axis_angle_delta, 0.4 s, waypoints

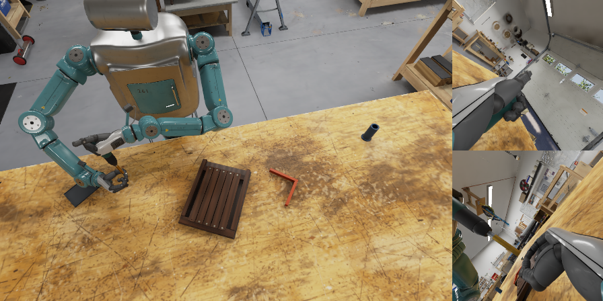R 484 -125 134, -26 94 21, 96 26 2, 0, tips 18 39 106, 19 51 108, 7 44 70. L 463 -200 362, -29 -96 6, -96 28 -5, 0, tips 65 -95 80, 22 -32 66, 5 -29 64. Base. Camera 965 223 961, -54 6 -84, 14 99 -3

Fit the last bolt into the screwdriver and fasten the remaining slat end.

right position: 0.1 0.0 0.1; rotation: 0.01 -0.09 -1.00 10.1; thumb: 0.0 0.1 0.0; index: 0.0 -0.2 -0.2; middle: 0.0 0.0 0.0
left position: 0.0 0.0 0.0; rotation: 0.95 -0.31 -0.04 0.4; thumb: 0.0 -0.1 0.0; index: 0.0 -0.3 -0.3; middle: 0.0 -0.5 -0.7
